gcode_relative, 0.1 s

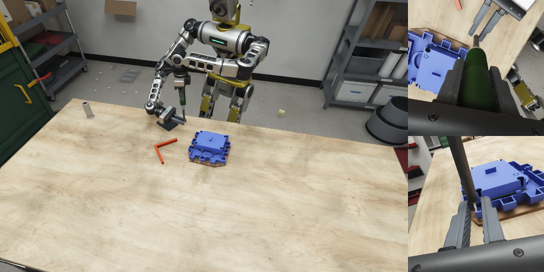R 483 24 99, -19 97 -13, 98 19 0, 15. L 480 31 270, 0 1 -100, -87 -50 0, 30. Base. Camera 1228 693 983, -58 -41 -71, -58 82 0

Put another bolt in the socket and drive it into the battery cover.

T2 G91 G1 X0.0 Y0.0 Z0.0 A0.0 B0.0 C0.0 S0.3
